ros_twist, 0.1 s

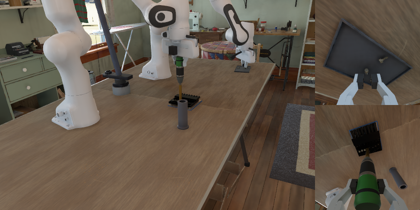R 393 -43 973, 0 1 -100, 94 -35 -1, 35. L 534 688 791, 1 0 -100, -65 76 0, 14. Camera 875 -1063 1251, -47 79 -39, 87 49 -6

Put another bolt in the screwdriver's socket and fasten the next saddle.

right_twist: {linear: {x: 0.001, y: 0.001, z: 0.012}, angular: {x: 0.00, y: 0.00, z: 0.00}}
right_gripper: {position: 0.025}
left_twist: {linear: {x: 0.000, y: 0.000, z: 0.000}, angular: {x: 0.00, y: 0.00, z: 0.00}}
left_gripper: {position: 0.014}
